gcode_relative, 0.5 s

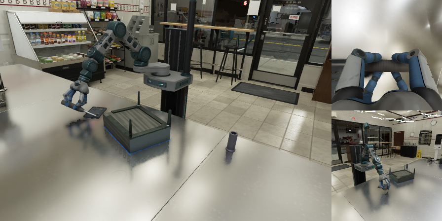R 752 -144 822, 53 -5 -85, -15 -99 -3, 43, tips 0 -32 155, 31 0 155, 0 31 155, -30 0 155. Base. Camera 1423 970 1358, -76 -50 -41, -57 82 5

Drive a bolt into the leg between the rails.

G91 G1 X-1.2 Y-0.2 Z-0.8 A4.2 B-7.2 C2.4 S28.4
M100 (thumb) 0.0 -0.9 0.9
M100 (index) 0.0 0.0 -1.0
